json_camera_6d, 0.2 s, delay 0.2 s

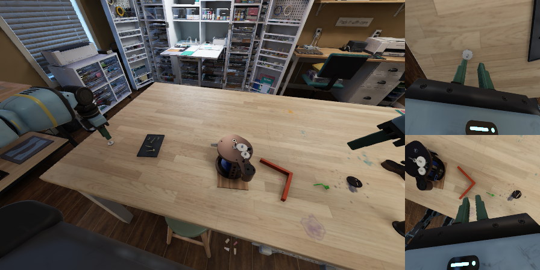R 386 20 333, -13 43 89, 94 -24 25, 15. L -462 2 647, 1 72 69, 83 38 -40, 26. Base. Head 15 44. Camera 516, 0 -72 -69
{"right": {"position": [0.386, 0.020, 0.333], "rotation": [-0.322, -0.872, 0.369, 0.938, -0.240, 0.252], "gripper": 0.015}, "left": {"position": [-0.462, 0.002, 0.647], "rotation": [0.555, -0.580, 0.596, 0.832, 0.381, -0.404], "gripper": 0.026}, "base": [0.000, 0.000, 0.000], "head": [0.254, 0.766]}

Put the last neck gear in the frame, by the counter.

{"right": {"position": [0.386, 0.020, 0.333], "rotation": [-0.322, -0.872, 0.369, 0.937, -0.240, 0.253], "gripper": 0.015}, "left": {"position": [-0.464, 0.004, 0.649], "rotation": [0.538, -0.588, 0.604, 0.843, 0.371, -0.389], "gripper": 0.026}, "base": [0.000, 0.000, 0.000], "head": [0.253, 0.766]}
